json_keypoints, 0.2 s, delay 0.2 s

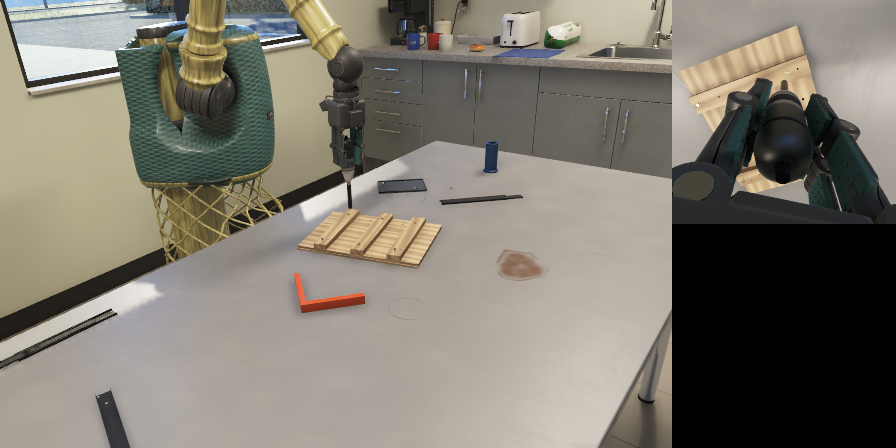R 553 -433 950, -4 2 -100, 74 67 -1, 33. Base. Camera 831 -1717 1374, -22 88 -42, 98 21 -6
{"arm": {"points": [557.8, -435.8, 1069.9, 533.7, -450.6, 950.3, 572.9, -415.3, 949.7]}, "base": [0.0, 0.0, 0.000]}

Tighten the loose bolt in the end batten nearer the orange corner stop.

{"arm": {"points": [593.7, -487.5, 1092.2, 570.7, -494.3, 972.6, 609.0, -474.3, 971.9]}}
